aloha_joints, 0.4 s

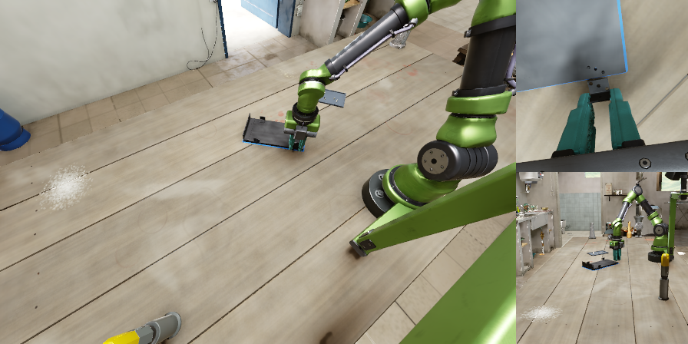R joints 27 33 61 125 -56 53 -88, 301 139 47, -1 0 -100, -70 -71 0, 20. Camera 37 463 531, 43 -28 -85, -55 -84 0
[0.467, 0.583, 1.057, 2.181, -0.974, 0.926, -1.540, 0.21]

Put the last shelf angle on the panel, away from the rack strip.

[0.455, 0.595, 1.036, 2.177, -0.990, 0.917, -1.531, 0.13]
